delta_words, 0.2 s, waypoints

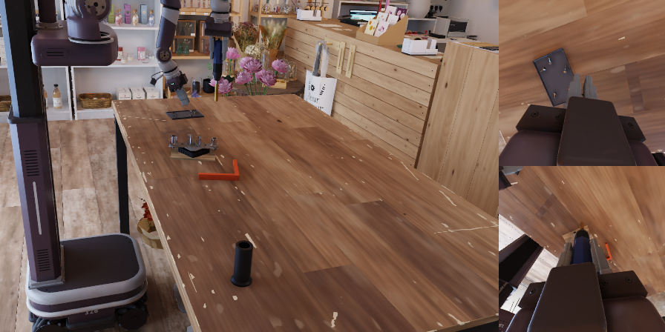R -90 331 1726, 1 100 2, 99 0 -15, 34. L -233 578 1950, 40 90 14, -7 18 -98, 9. Base. Camera 1426, 3 40 91, 100 -7 0

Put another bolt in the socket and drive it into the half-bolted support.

R up 3 away 4 tipaway 0 close 10 L left 8 down 2 away 38 tipaway 1 ccw 3 tipleft 5 open 1 B500500500
